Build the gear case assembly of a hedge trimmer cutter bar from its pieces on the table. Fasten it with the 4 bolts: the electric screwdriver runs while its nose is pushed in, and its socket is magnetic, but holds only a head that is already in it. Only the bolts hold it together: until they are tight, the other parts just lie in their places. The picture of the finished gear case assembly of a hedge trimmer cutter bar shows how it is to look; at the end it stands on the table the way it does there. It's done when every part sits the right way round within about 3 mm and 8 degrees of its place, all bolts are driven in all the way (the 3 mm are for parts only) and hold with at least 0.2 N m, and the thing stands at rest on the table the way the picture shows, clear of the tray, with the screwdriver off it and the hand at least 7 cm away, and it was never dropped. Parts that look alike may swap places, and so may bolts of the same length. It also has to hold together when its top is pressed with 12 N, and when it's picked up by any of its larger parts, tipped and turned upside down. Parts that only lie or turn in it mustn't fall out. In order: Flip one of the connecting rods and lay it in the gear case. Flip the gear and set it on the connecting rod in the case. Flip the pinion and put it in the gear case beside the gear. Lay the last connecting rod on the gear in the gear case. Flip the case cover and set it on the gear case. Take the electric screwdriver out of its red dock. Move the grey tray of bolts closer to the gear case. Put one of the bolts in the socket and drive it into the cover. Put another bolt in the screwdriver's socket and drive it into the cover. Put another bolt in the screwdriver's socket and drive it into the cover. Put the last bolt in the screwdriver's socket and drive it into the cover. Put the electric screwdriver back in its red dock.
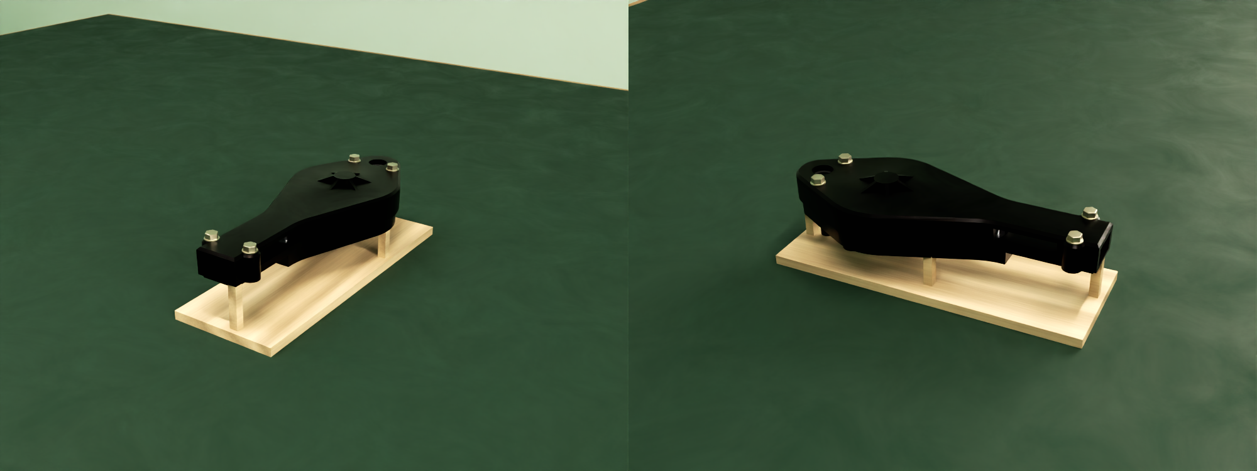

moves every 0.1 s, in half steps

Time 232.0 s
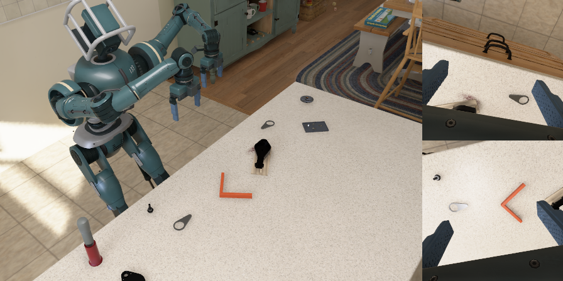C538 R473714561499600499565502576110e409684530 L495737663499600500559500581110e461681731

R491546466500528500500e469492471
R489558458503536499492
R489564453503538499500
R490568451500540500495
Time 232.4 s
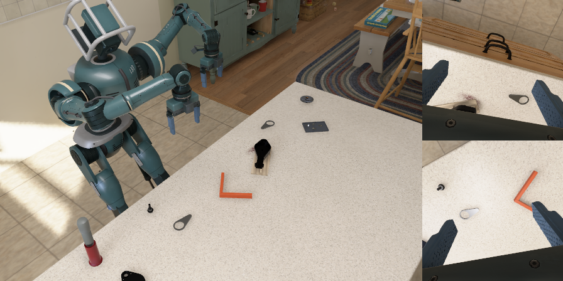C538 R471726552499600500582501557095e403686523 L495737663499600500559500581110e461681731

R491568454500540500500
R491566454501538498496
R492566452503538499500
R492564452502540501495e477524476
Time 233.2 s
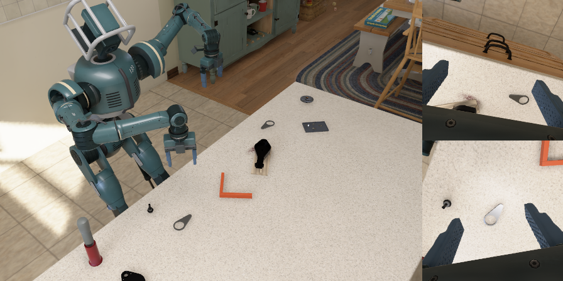C538 R467753532500600501600500503077e394699512 L495737663499600500559500581110e461681731

R495564452501538498500
R492564452502538501495
R491564454502540501500
R489564453502540501496
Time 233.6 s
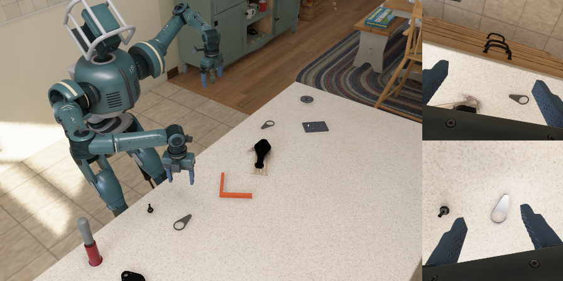C538 R465767521500600503597501475067e390705509 L495737663499600500559500581110e461681731

R490566451500540500500
R490568451501538498495
R491568450501538498500
R490568451502538501496
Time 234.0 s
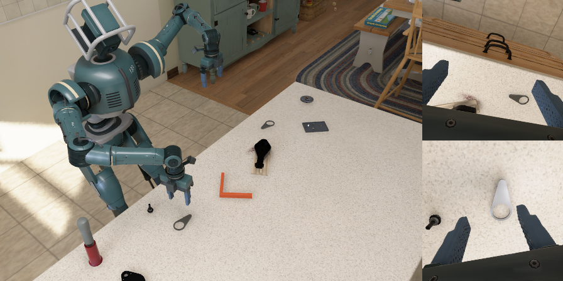C538 R463781511501600504586501449058e387712508 L495737663499600500559500581110e461681731

R492568457502536501500
R492566467500528500500
R496562476500520500500
R500554486500512500500
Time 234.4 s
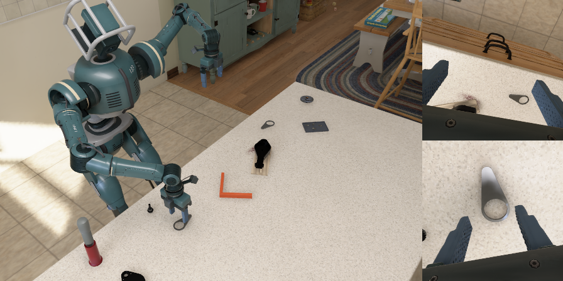C538 R462795504501600504575502434058e387719508 L495737663499600500559500581110e461681731

R500544493
R500530500
R500514500
hold
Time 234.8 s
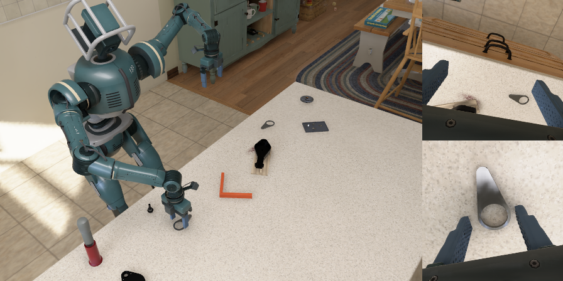C538 R462800504501600504574502433058e388723509 L495737663499600500559500581110e461681731

hold
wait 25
R500504500
R502512501
R502518501
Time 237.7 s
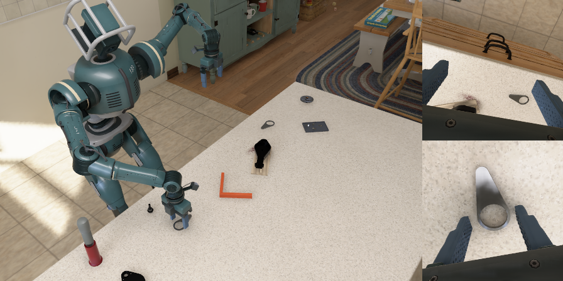C538 R462800504501600504574502433058e388723510 L495737663499600500559500581110e461681731

R500518500
R500514500
hold
R500502500
